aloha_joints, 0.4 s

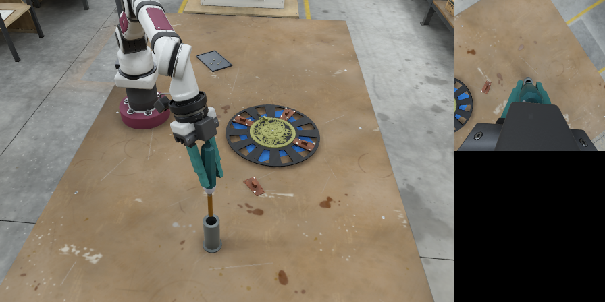R joints 62 44 52 -14 78 -47, 306 -503 1016, 26 -21 -94, -63 -78 0, 28. Camera 385 -996 1563, -7 72 -69, 100 10 0
[1.079, 0.771, 0.902, -0.242, 1.363, -0.824, 0.35]

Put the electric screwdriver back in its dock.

[1.079, 0.784, 1.001, -0.187, 1.226, -0.795, 0.00]
